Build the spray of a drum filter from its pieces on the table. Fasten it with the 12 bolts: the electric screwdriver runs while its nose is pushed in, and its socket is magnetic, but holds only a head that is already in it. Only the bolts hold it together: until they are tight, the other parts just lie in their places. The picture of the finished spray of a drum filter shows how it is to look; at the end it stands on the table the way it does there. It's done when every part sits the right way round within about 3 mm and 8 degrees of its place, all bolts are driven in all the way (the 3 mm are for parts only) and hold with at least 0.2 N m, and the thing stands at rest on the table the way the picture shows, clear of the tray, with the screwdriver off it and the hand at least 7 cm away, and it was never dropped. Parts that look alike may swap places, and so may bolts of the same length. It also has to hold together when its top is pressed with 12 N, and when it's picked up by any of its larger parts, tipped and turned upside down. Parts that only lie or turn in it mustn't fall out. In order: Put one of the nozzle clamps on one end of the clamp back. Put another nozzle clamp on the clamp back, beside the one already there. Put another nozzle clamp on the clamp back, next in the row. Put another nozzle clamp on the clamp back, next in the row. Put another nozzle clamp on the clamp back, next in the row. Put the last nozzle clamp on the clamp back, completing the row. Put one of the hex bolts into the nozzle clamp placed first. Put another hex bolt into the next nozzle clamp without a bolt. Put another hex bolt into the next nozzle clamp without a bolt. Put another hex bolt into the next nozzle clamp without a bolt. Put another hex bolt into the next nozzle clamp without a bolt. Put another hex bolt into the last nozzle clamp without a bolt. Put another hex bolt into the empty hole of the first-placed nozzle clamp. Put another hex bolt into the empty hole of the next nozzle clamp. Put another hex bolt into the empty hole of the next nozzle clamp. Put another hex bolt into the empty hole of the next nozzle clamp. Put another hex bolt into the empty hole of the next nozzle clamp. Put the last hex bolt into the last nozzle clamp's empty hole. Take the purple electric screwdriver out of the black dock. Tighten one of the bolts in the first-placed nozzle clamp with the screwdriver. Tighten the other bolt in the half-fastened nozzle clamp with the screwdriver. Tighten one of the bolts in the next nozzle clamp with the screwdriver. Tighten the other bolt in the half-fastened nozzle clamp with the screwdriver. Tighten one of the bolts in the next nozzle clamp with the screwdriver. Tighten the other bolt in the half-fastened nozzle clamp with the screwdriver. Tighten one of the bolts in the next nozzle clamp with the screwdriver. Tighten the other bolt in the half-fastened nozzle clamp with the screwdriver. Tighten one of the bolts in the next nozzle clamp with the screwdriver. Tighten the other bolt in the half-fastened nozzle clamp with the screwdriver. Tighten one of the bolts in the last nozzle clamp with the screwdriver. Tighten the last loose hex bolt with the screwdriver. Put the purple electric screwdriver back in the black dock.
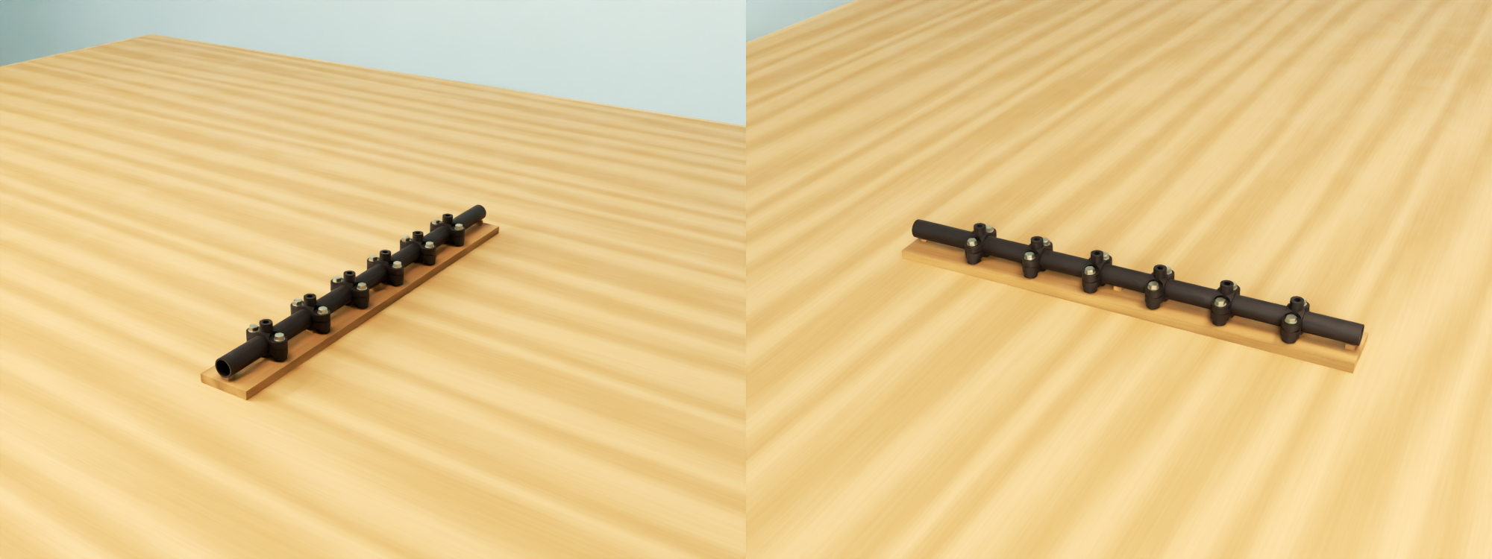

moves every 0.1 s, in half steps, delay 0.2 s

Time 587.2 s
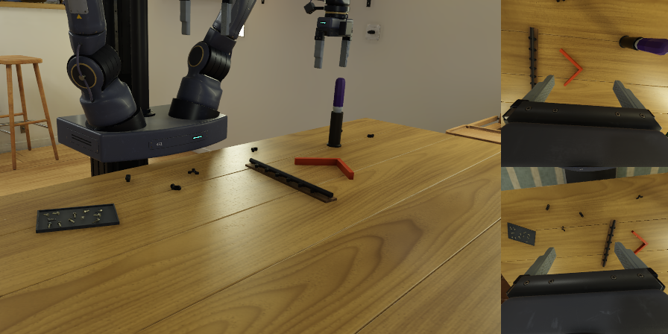C518 R478515542500600500569500572110e399460548 L561535591499600500568501573110e507464648

R498498501 L498498501
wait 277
B500501500
B499509500
B498524500
B498539500
B497548501
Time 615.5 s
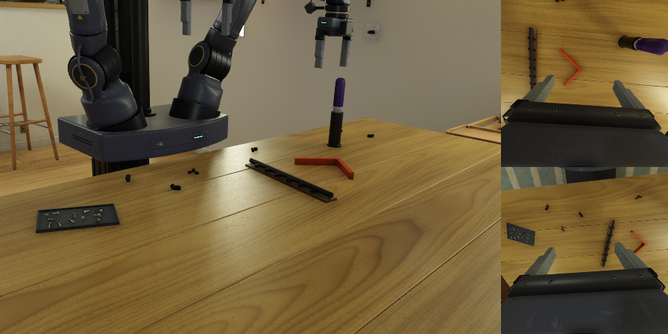C518 R480515545500600500570500572110e402460552 L563534593500600500568500573110e510464652

B497550501
B497544500
R495500496 B498533500
B499517500
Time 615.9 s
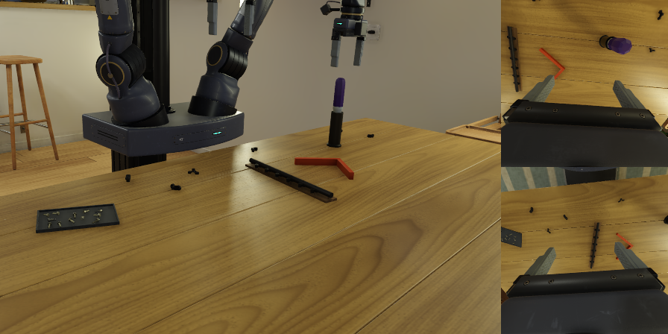C518 R494515562500600500569501572110e416460568 L578535611499600500568501573110e523464668

hold
hold
hold
hold
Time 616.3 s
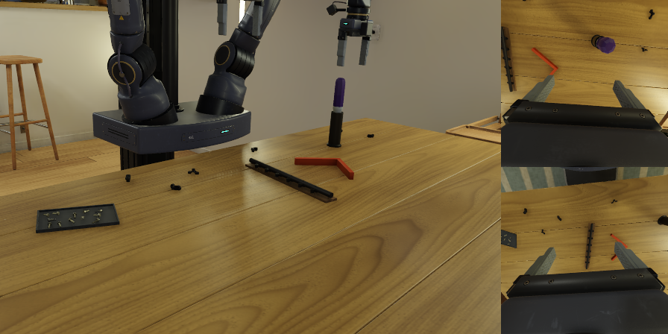C518 R496515564500600500569500572110e418460571 L579534613499600500568500573110e526464671

hold
hold
hold
hold
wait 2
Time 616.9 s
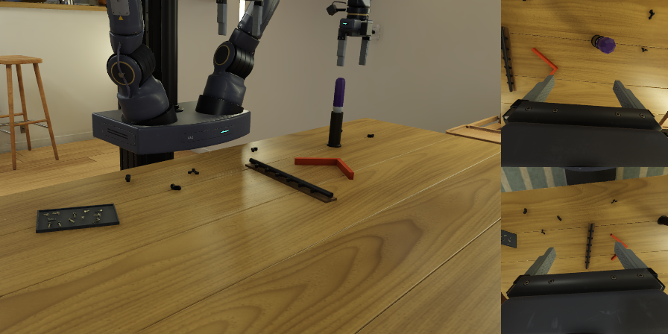C518 R497515565500600500569500572110e419460571 L580535614499600500568501573110e526464671

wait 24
R498500501500500500460
R493504498500500500460
R488510494500500500460
R475524487498496497460
R460540481496492495460
R445554472493486491467
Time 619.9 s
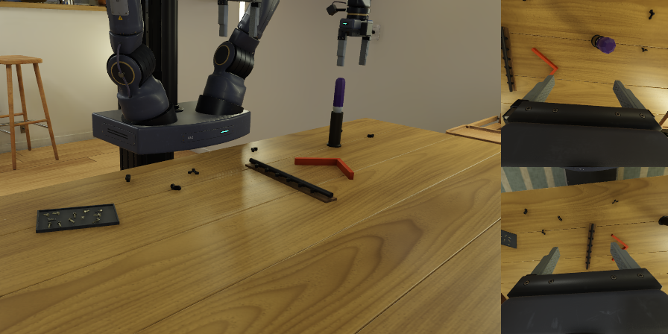C518 R495517564500600500569500572081e416460571 L580535614499600500568501573110e526464671

R440560468490480487500
R437564465488476484500
R439564461488476484500
R442564459489476483500
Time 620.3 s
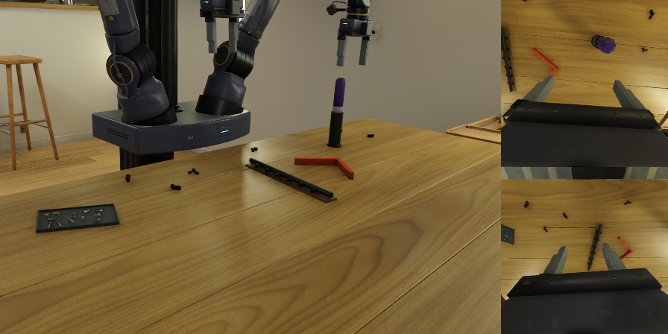C518 R484530557508599494560500580051e400461575 L580535614499600500568501573110e526464671

R447564458491474482500
R448562457491474482500
R449560454491476482500
R449560451492476481500
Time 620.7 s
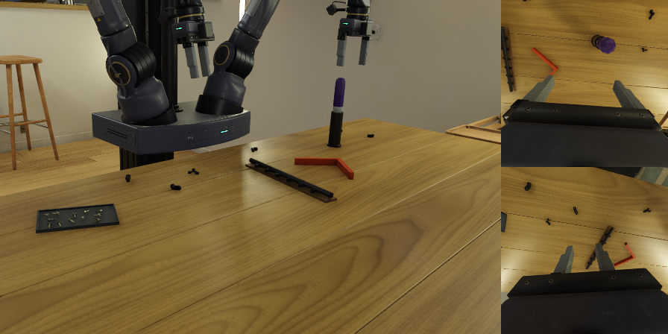C518 R471544548523597489543500590040e387464582 L580535614499600500568501573110e526465671

R448562449492474481500
R449560454494476482500
R450556463495478484500
R455550469496480485500
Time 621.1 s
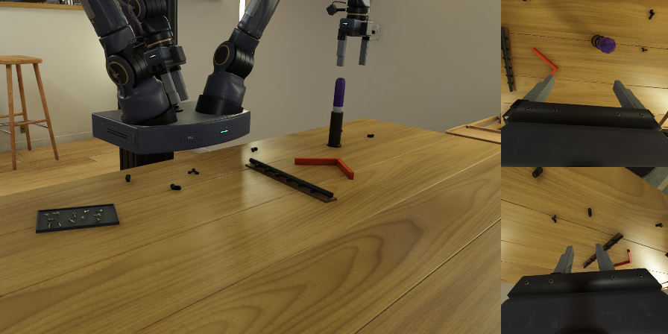C518 R461558537539591491525499597040e385464584 L580535614499600500568501573110e526465671

R464538477497484490500
R469534483498486491500
R470532488498488491500
R469532486498488491500
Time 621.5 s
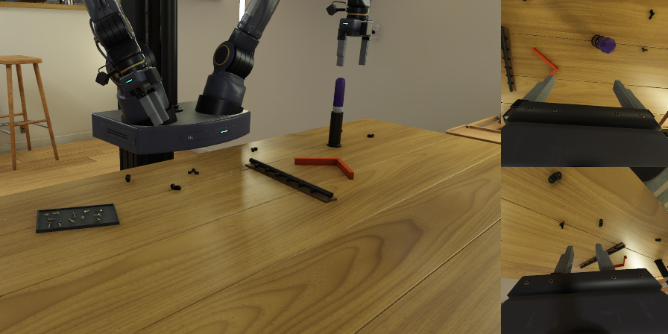C518 R452568531550587495512499599040e392463578 L580535614499600500568501573110e526465671

R466532486498486491500
R464532483497486490500
R462536484497486487500
R456542483499484486500
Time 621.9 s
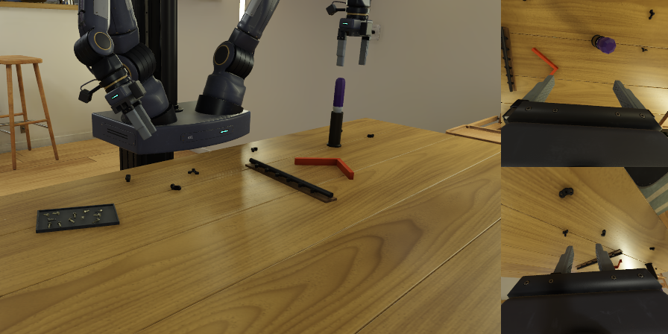C518 R445576527556583500502499600040e415461567 L580535614499600500568501573110e526465671

R445552482500480484500
R442554482500482484500
R448548485500488490500e504570414
R460536491499494496500
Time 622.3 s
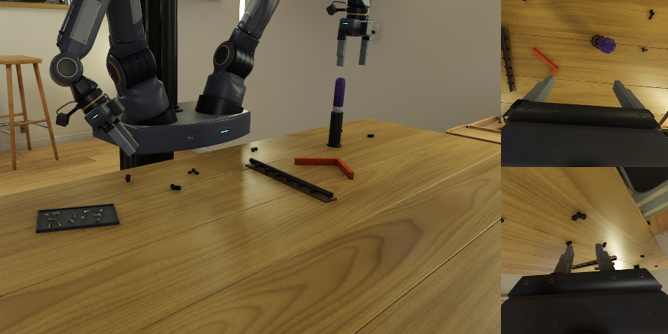C518 R435586523564576508489499599040e423475543 L580535614499600500568501573110e526464671

R476524496
R486514498500500500500
R494504499
hold
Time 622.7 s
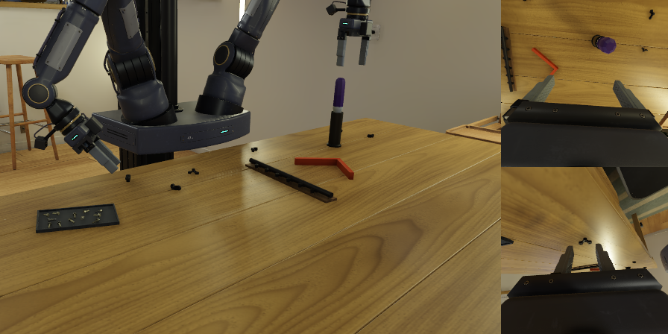C518 R427594521567574510485500599040e422483534 L580535614499600500568501573110e526464671

hold
hold
hold
hold
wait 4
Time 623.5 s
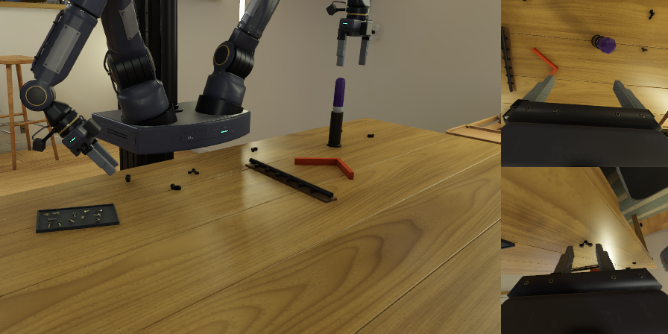C518 R427594521566574510485500599040e422483534 L580535614499600500568501573110e526464671

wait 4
R501500502500500500503
R505502503
R512506506
R519512508
R523516510500500500495
R521516507
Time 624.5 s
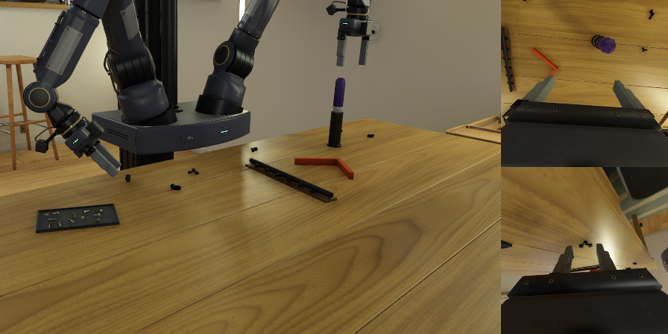C518 R429596521566574510485500599043e423483534 L580535614499600500568501573110e526464671

R512514503
R510510503
R507506502
R503502500
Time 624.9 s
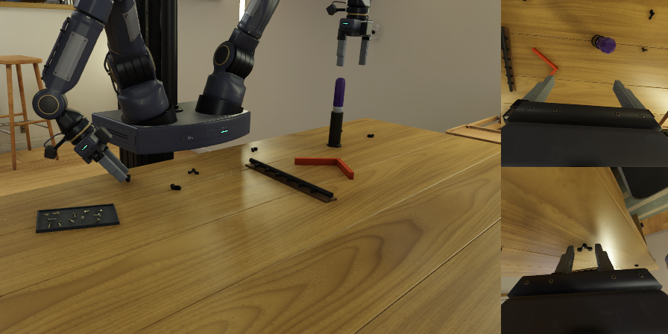C518 R433599522566574511485499599038e424485532 L580535614499600500568501573110e526464671

hold
hold
R500500503500500500488
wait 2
R498498501
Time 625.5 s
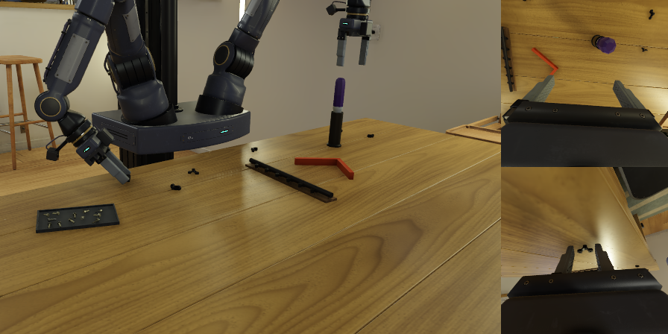C518 R434600522566574511485499599038e425486532 L580535614499600500568501573110e526464671

hold
hold
R498498501500500500496
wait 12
R501498502
R501492502498502501500
R500488503498502507500
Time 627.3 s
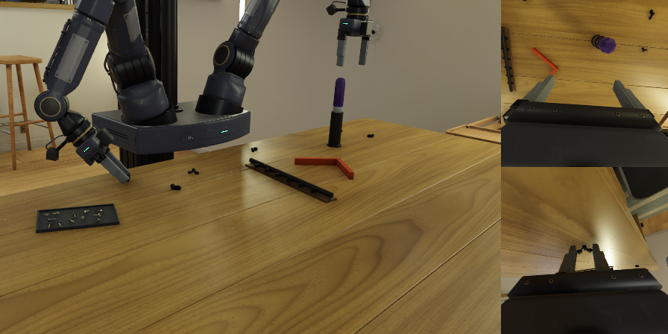C518 R434599522566574511485499599029e425486532 L580535614499600500568501573110e526464671

R498490501496500521500e526468533
R500494500495500532500
R501496502494500538500
R498496501494500538500
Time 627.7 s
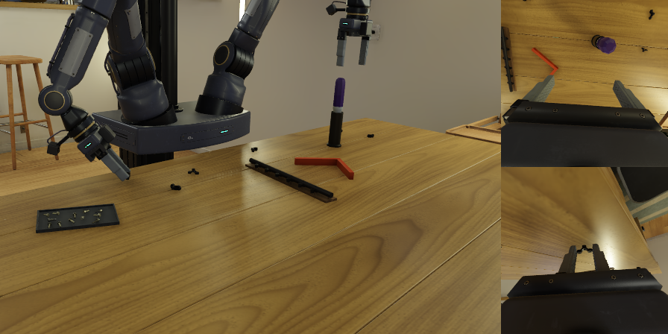C518 R434598522558581509486500599029e429479539 L580535614499600500568500573110e526465671

R498496501494500538500e553474548
R500498503494500538500
R500498503494500538500
R497496502496500536500
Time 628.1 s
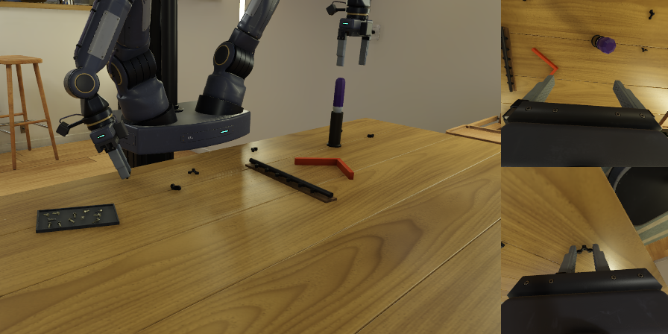C518 R434597522532595504486500599029e440473550 L580534614499600500568500573110e526464671

R498498501496500536500
R500500500494502538500e608528550
R500498500494502538500
R498498501494500538500
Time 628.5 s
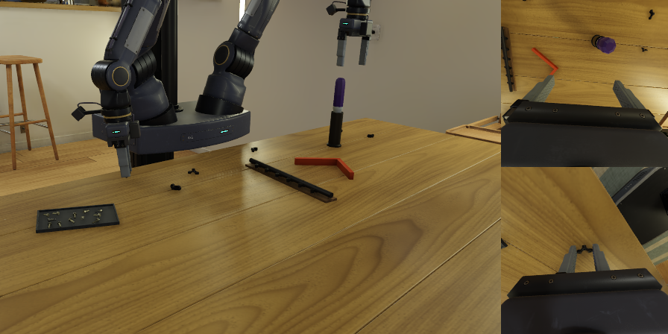C518 R434597522505600501486500599029e459475560 L580535614499600500568500573110e526464671

R498500501493500536500
R498500501496500536500
R498500501496500536500
R498500501496500536500e582592563
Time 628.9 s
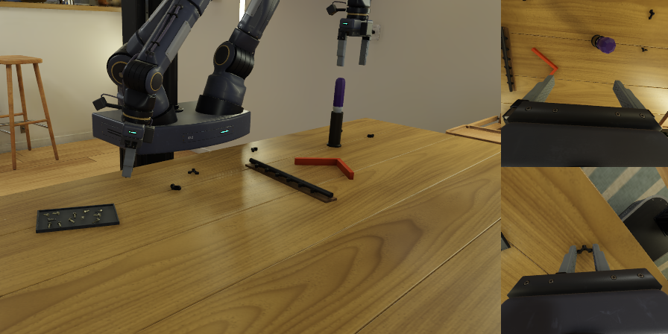C518 R434597522476597496487501599029e481487573 L580535614499600500568501573110e526464671

R498500501496500536500
R498500501496500536500
R498500501494502538500
R500502500496502536500
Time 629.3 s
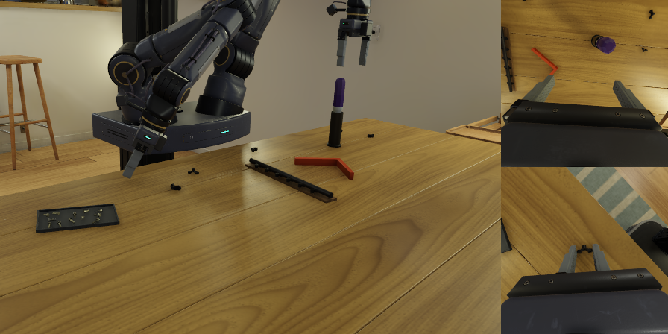C518 R434597523450586492486501599029e497507586 L580535614499600500568501573110e526465671

R500504500496500531500
R497506500497500522500
R497508500499500511500
R498510501
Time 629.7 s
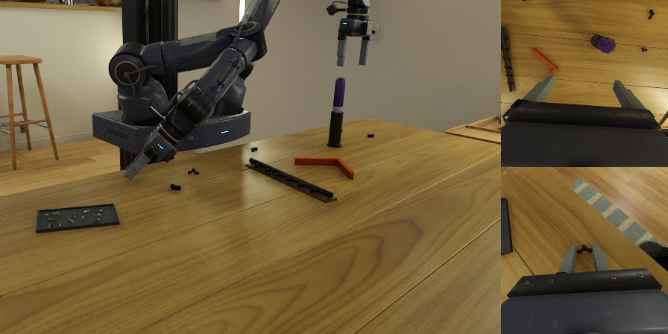C518 R434598523429570490487501599029e503525594 L580535614499600500568501573110e526465671

R498510501
R497508500
hold
hold
